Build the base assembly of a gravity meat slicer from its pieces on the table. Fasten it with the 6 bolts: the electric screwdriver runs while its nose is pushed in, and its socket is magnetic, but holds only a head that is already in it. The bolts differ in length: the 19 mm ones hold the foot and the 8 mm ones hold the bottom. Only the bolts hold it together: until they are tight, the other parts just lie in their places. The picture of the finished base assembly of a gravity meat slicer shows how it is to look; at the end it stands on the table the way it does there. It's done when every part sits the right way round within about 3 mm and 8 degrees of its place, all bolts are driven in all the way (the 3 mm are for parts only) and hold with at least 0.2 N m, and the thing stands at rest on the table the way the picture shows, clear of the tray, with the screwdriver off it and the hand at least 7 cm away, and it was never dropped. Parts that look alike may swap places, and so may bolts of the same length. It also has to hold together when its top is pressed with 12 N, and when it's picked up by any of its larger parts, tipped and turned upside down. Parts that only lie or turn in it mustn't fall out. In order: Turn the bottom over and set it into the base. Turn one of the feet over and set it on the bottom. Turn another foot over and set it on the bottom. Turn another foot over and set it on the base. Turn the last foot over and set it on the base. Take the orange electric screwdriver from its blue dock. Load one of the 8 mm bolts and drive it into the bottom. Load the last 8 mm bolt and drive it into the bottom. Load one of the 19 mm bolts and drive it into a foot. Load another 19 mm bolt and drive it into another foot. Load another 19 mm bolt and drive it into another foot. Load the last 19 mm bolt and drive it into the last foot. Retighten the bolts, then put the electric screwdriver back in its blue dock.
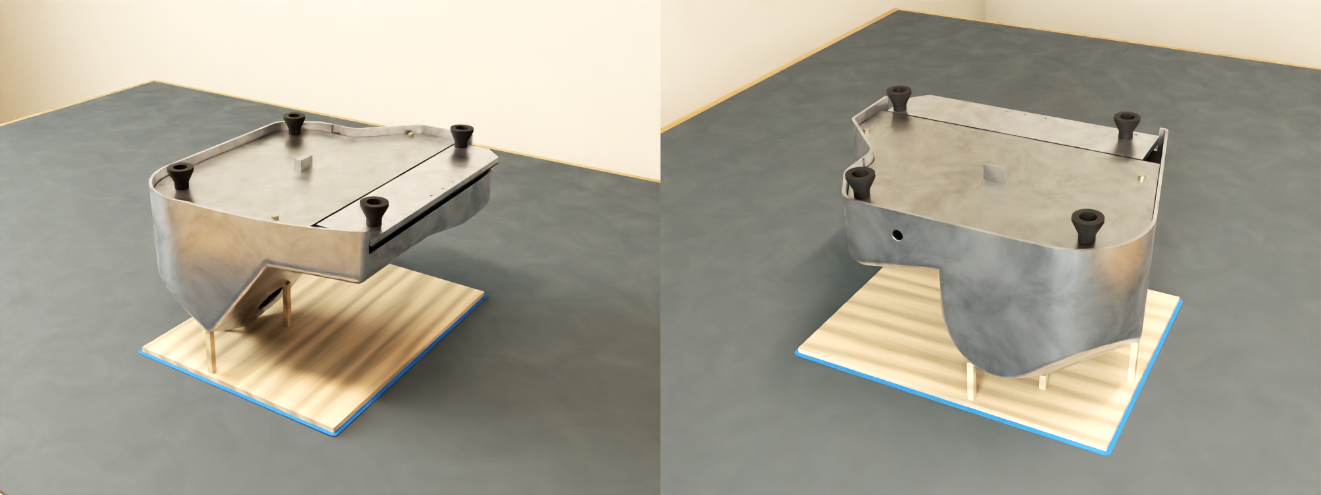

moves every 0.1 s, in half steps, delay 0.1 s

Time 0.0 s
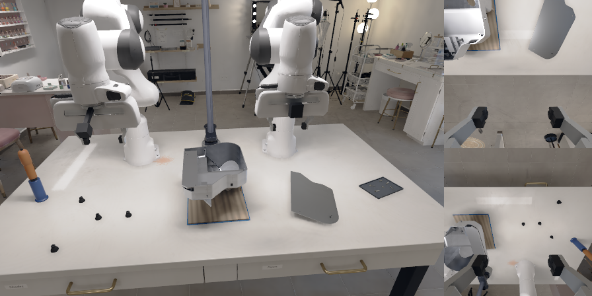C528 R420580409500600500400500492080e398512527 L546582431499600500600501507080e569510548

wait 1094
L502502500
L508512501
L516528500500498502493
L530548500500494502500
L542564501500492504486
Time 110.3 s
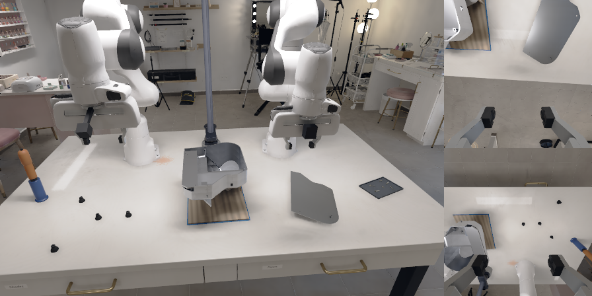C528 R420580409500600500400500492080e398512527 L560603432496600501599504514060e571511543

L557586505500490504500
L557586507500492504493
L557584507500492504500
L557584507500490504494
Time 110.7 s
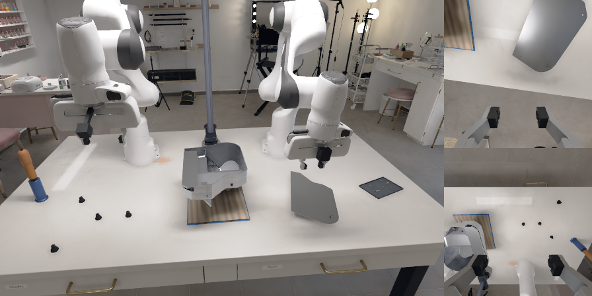C528 R420580409500600500400500492080e398512527 L572622434492600502598507521047e573513536

L555584507502490504500
L555582507502492502494
L557582505500492502500
L555582503500490504495
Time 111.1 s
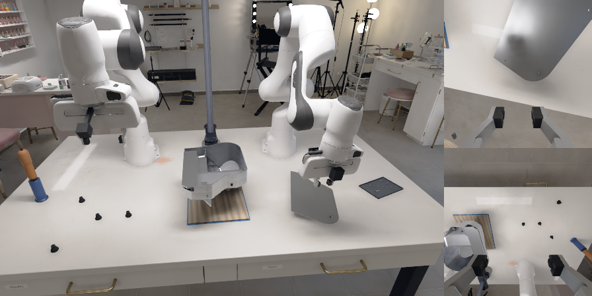C528 R420580409500600500400500492080e398512527 L584640435490599503596509527035e576518525

L551576502500492504500
L545564503500494502500
L532544502500494502500
L518530502
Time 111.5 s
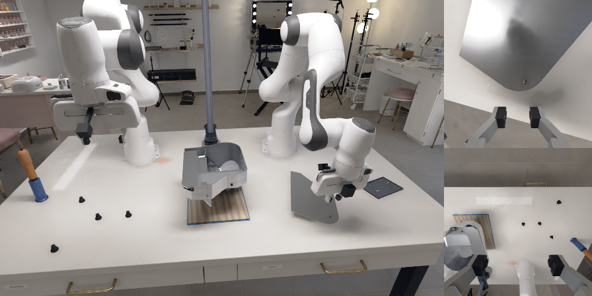C528 R420580409500600500400500492080e398512527 L594655436486599503594512533030e580524516

L508514499
L502504500500500498503
hold
L500500500500500500495
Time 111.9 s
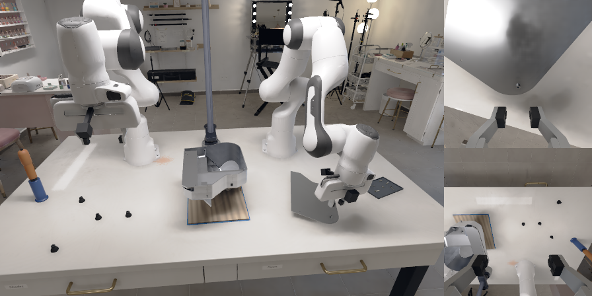C528 R420580409500600500400500492080e398512527 L596658436486599503593512534033e581525514

hold
hold
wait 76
L500502500500500500503
L498510500
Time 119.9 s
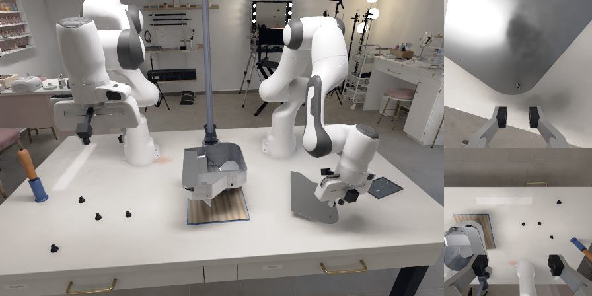C528 R420580409500600500400500492080e398512527 L596658436486599503593512534028e581525514

L496520502500500500493
L494532503
L496538500500500500491
L496534500
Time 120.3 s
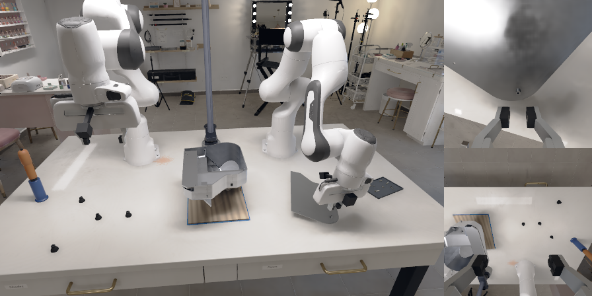C528 R420580409500600500400500492080e398512527 L595664436486599503593512534019e581528510

L498524500
L496522500
L496522500
L496520500
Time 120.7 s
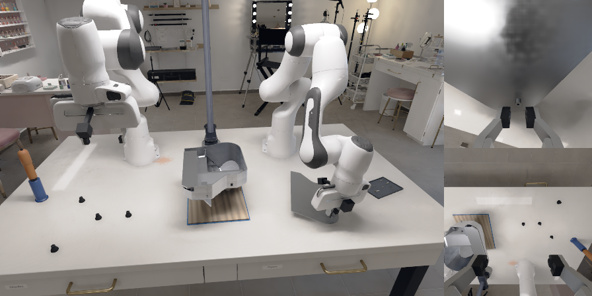C528 R420580409500600500400500492080e398512527 L594669436486599503593512533019e582531507

L498514500
L498510500
L500506500
L500504500
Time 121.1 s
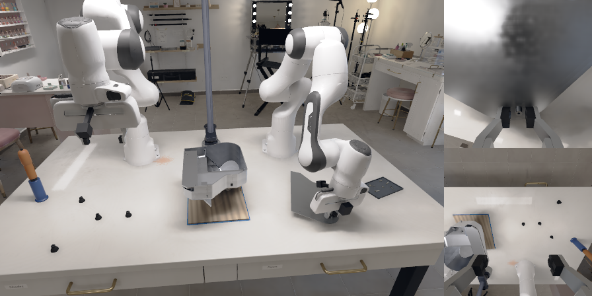C528 R420580409500600500400500492080e398512527 L594672436486599503593512533019e582532506

L500502500
hold
L500500500500500500493
hold
hold
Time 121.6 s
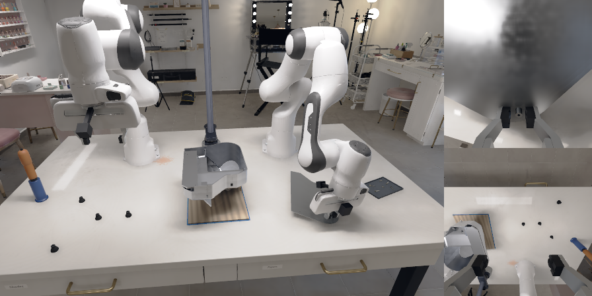C528 R420580409500600500400500492080e398512527 L594672436486599503593512533013e582532506

hold
L500500500500500500497
hold
L500500500500500500495
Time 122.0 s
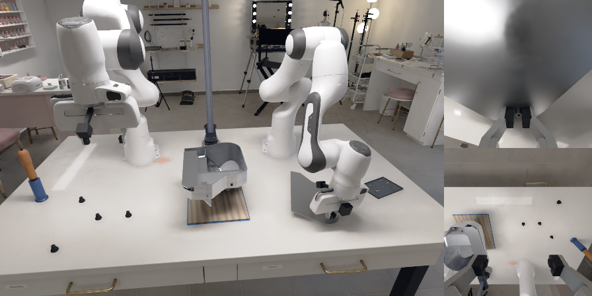C528 R420580409500600500400500492080e398512527 L594672436486599503593512533010e582532506

L500500500500500500495
L500500500500500500495
hold
hold
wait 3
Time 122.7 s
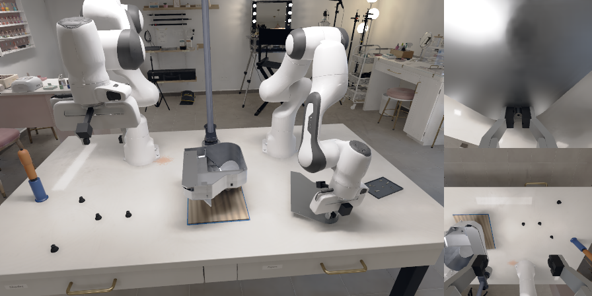C528 R420580409500600500400500492080e398512527 L594672436486599503593512534010e582532506

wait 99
L500500500500500496500
L496496498497504492500
L490490497494510487500
L483488494494518485500
L477488495496524484500
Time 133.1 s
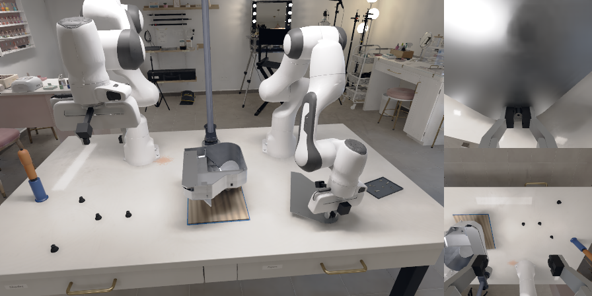C528 R420580409500600500400500492080e398512527 L592670436493600501596506529010e578531506

L471492493497530490500
L465494494495536495500
L463496496496538498500
L462496499498538500500
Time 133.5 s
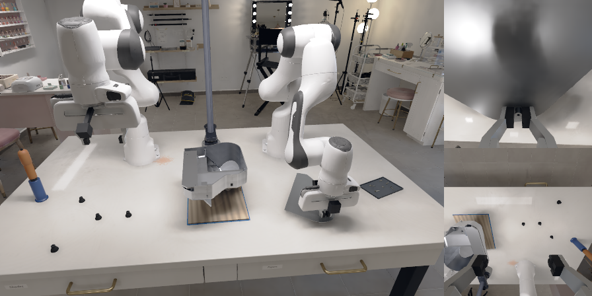C528 R420580409500600500400500492080e398512527 L586669435500600499600500505010e574530507

L462498503498538500500
L462498505496538500500
L461496509496538502500
L463496511498536502500
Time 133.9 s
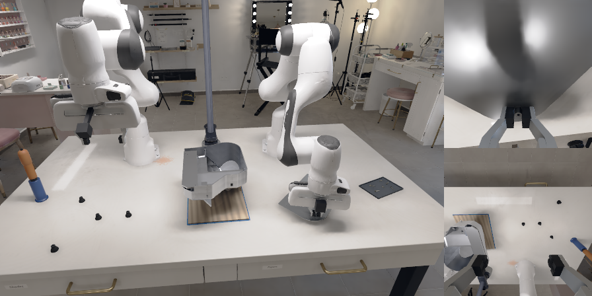C528 R420580409500600500400500492080e398512527 L578668435499600497597500476009e574529508

L463494515498538502500
L466490516496538502500
L468484518495536505500
L468478520493536507500
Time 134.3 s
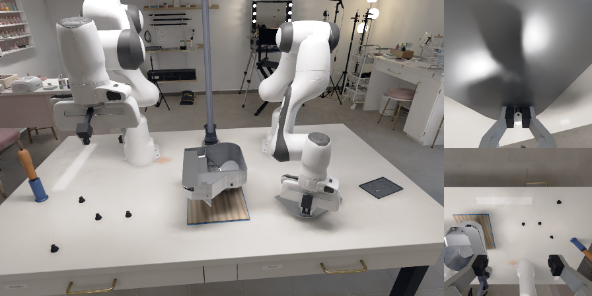C528 R420580409500600500400500492080e398512527 L570667439496600495586501449010e575527511

L470468522491536507500
L474466521491534507500
L478470519493526507500
L485478512495518507500
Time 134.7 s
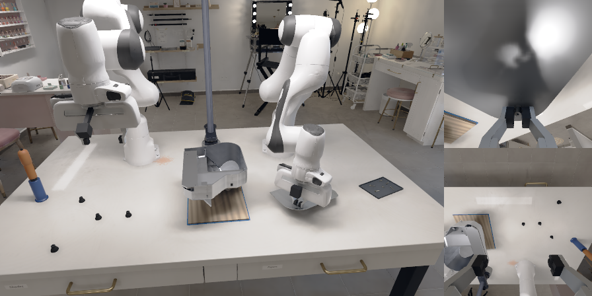C528 R420580409500600500400500492080e398512527 L564662443490599490572500431009e578523516

L493488505
hold
L500498500500500500500
L500498500
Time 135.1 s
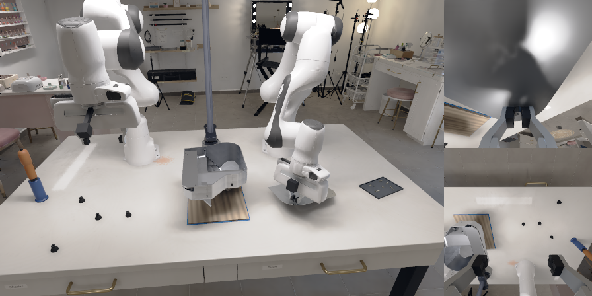C528 R420580409500600500400500492080e398512527 L562659444487598489566500425009e580521519

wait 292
L500496498
L498486496496500502500
L495472491491500507500
L492456487487502510500
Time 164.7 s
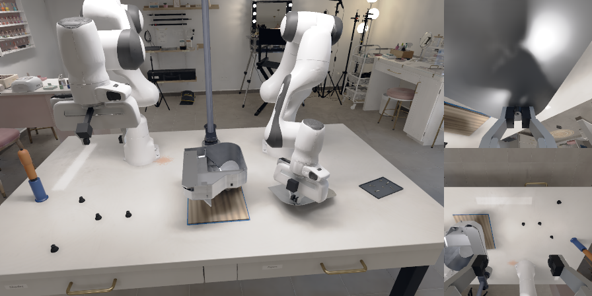C528 R420580409500600500400500492080e398512527 L562657444486598487566500425009e581520520

L490446485483502512500
L488442481482502514500
L488444481482502516500
L486446482482502516500
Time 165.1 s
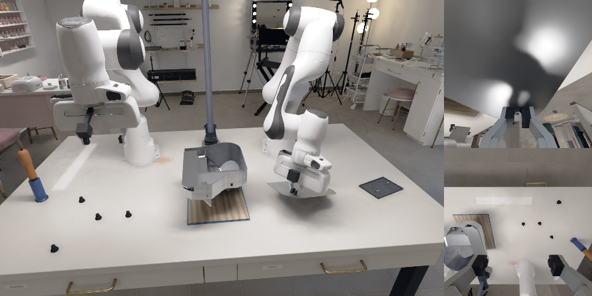C528 R420580409500600500400500492080e398512527 L559646441477594475565496424009e586517528

L484446482482502514500
L484448482482504514500
L484448484482504514500
L482450486482504516500
